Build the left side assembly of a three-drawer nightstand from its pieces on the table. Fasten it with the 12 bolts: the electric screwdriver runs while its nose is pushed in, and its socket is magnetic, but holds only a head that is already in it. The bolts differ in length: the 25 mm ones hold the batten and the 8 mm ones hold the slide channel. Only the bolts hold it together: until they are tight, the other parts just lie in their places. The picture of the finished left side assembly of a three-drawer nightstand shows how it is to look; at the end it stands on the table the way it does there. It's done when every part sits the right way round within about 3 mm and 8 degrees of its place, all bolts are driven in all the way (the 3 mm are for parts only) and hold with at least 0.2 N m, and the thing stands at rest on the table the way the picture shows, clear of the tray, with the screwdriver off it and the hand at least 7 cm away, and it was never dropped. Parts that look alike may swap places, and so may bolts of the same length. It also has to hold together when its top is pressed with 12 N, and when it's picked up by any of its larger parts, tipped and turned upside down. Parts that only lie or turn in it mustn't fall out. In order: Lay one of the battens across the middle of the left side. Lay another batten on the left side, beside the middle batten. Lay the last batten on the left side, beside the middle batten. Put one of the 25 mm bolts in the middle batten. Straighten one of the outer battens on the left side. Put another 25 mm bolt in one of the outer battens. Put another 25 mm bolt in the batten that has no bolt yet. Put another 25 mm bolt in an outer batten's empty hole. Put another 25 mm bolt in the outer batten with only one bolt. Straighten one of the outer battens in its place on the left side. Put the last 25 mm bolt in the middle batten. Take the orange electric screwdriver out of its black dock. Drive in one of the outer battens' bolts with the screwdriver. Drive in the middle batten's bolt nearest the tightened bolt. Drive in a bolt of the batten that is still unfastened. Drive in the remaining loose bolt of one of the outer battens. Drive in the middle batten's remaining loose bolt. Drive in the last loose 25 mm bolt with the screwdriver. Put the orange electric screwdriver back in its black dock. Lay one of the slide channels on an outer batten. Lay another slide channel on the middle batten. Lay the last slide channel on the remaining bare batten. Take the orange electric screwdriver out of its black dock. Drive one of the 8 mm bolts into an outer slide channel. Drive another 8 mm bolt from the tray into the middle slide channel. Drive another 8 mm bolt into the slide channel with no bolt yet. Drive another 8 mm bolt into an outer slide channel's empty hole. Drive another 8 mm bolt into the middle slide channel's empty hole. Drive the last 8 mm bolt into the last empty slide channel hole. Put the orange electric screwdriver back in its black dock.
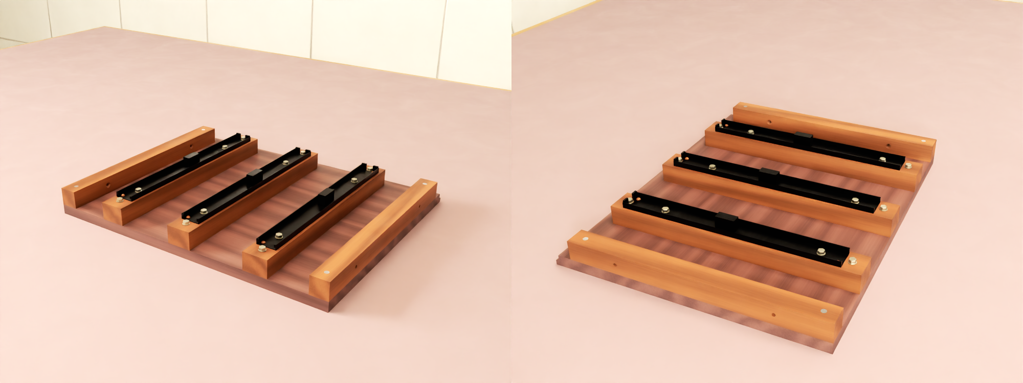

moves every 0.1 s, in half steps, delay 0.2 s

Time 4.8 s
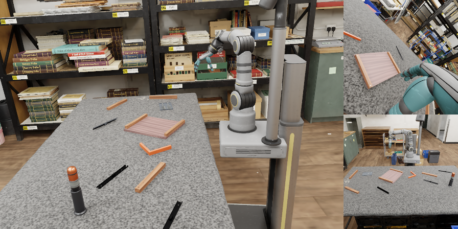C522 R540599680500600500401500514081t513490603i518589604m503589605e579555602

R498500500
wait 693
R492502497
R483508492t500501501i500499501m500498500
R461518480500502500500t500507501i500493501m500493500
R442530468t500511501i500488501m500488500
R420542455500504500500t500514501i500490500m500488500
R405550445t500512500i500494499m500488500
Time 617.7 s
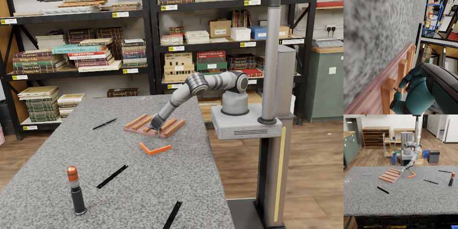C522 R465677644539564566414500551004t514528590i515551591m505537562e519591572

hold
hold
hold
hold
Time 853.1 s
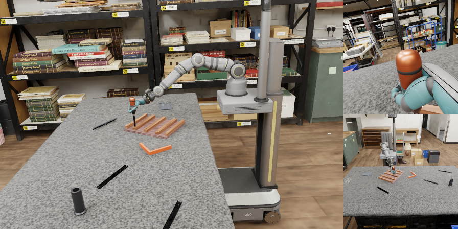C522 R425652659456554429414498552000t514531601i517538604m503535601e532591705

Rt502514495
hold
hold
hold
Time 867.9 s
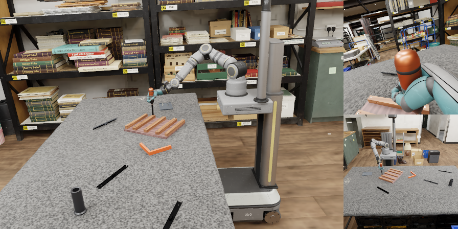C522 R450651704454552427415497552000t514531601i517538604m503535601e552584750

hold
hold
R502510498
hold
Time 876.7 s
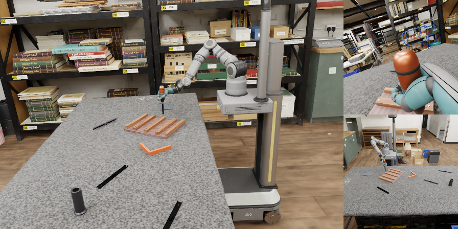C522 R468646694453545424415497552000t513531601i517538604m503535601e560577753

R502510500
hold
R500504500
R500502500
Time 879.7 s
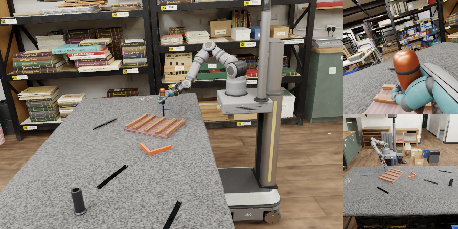C522 R469650694453546425414497552000t514531601i517538604m503535601e558580754

hold
R500506500
hold
hold
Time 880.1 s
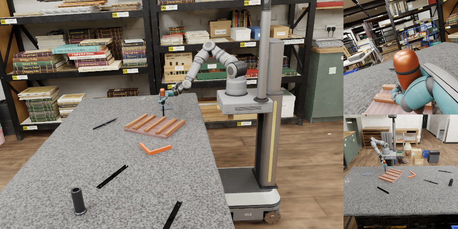C522 R469650694453546425414497552000t514531601i517538604m503535601e558580754

hold
R498506500
hold
hold
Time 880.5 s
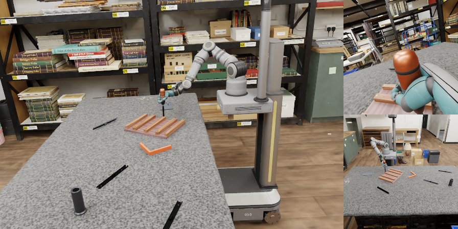C522 R469650694453546425414497552000t514531601i517538604m503535601e558580754

R500506502
hold
hold
R500506500
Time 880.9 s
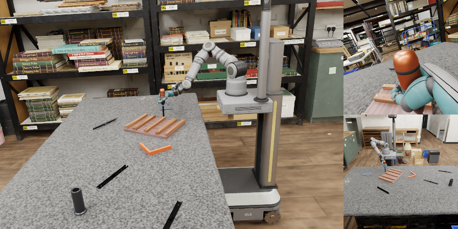C522 R469650694453546425414497552000t514531601i517538604m503535601e558581754

hold
hold
R500506500
hold
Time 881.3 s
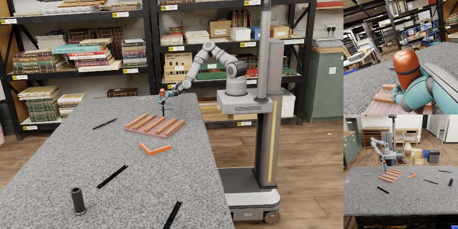C522 R469650694453546425414497552000t514531601i517538604m503535601e558581754

hold
R500506500
hold
hold
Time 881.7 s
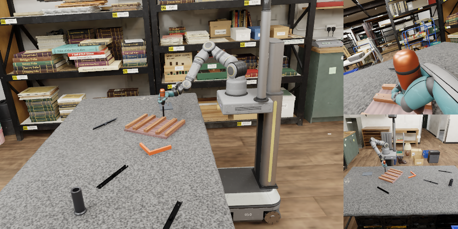C522 R469651694453546425414497552000t514531601i517538604m503535601e558581754

R500506500
hold
hold
R498506500
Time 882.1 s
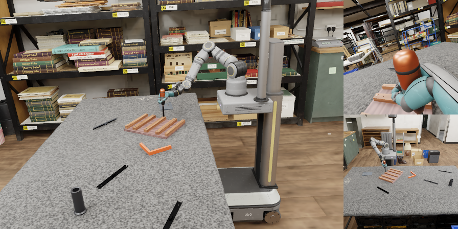C522 R469651694453546425414497552000t514531601i517538604m503535601e558581754

hold
hold
R500506500
hold
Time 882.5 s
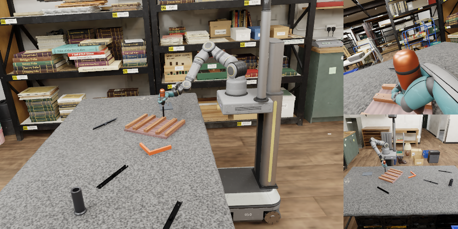C522 R469651694453546425414497552000t514531601i517538604m503535601e558581754

hold
R500508500
hold
hold
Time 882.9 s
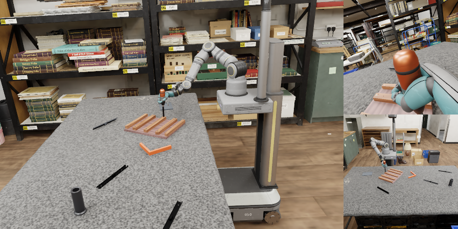C522 R469651694453546425414497552000t514531601i517538604m503535601e558581754

hold
hold
hold
hold
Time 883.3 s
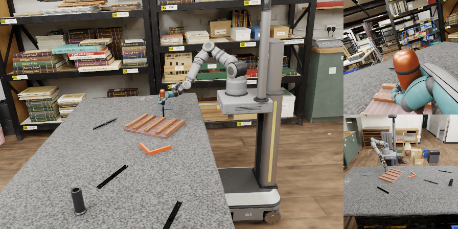C522 R469651694453546425414497552000t514531601i517538604m503535601e557581754

hold
hold
hold
hold
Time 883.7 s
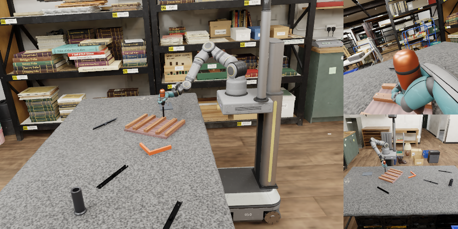C522 R469651694453546425414497552000t514531601i517538604m503535601e557581754

R500506502
Rt502514495
hold
R500506502
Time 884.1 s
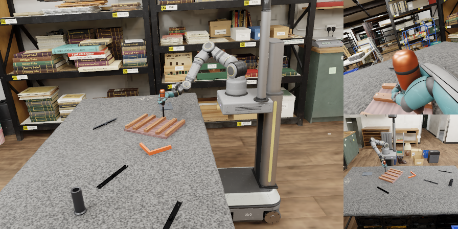C522 R469651693453546424414497551000t513531601i517538604m503535601e557581754

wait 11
R500504500
R500500500
R500496500
R500490500
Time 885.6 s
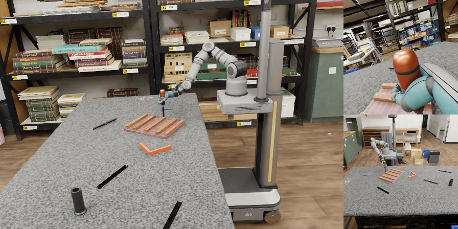C522 R469652694453546425414497552000t514531601i517538604m503535601e557582754

R500478500
R502468500500498500500
R509456495498494500500
R523456487498488500500
